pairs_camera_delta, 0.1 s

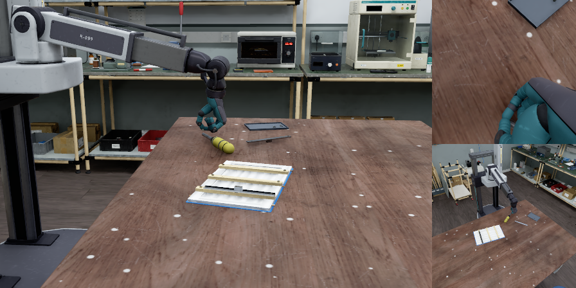R -52 -44 1618, -66 74 13, 69 52 50, 0, tips 18 43 103, 20 54 102, 7 33 72, -8 29 65, -17 31 58. Base. Camera 1165, 0 -97 -26

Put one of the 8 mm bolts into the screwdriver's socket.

position x=-2 y=+7 z=+8 rotation rx=-0.3 ry=-0.3 rz=+0.6 thumb thumb_x=+0 thumb_y=+3 thumb_z=-2 index index_x=+0 index_y=-1 index_z=+0 middle middle_x=+0 middle_y=+0 middle_z=+0 ring ring_x=+0 ring_y=+0 ring_z=-2 little little_x=+0 little_y=+0 little_z=+0
